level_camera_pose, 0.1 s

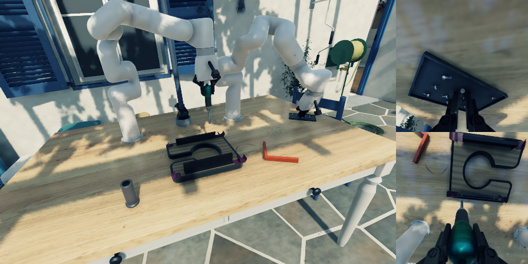R 28 208 826, 0 100 0, -94 0 -35, 36. L 616 455 1034, -5 94 34, -99 0 -15, 12. Camera 487, -4 46 89, 100 8 0
R507552456500600500406500465036 L654614508495594534401500485012

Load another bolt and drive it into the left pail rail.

R507552456500600500406500465000 L654614509495594534401500485000
